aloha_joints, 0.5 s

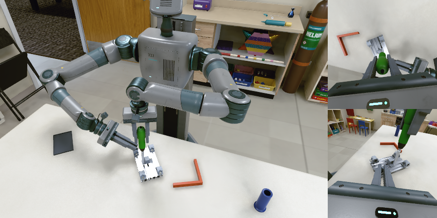R joints 71 46 -95 113 -55 30 -65, 494 -5 62, -11 88 -46, 99 12 0, 8. L joints 95 26 -85 109 -83 95 -71, 542 64 184, 1 -1 -100, 43 -90 1, 36. Torso joints 612. Base. Camera 1135 379 889, -73 -27 -63, -35 94 1
[1.666, 0.447, -1.481, 1.899, -1.454, 1.659, -1.237, 0.28, 1.247, 0.806, -1.660, 1.966, -0.952, 0.527, -1.127, 0.07, 0.612, 0.000, 0.000, 0.000]

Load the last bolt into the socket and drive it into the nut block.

[1.659, 0.447, -1.485, 1.895, -1.459, 1.656, -1.242, 0.21, 1.253, 0.803, -1.671, 1.964, -0.961, 0.527, -1.115, 0.07, 0.612, 0.000, 0.000, 0.000]
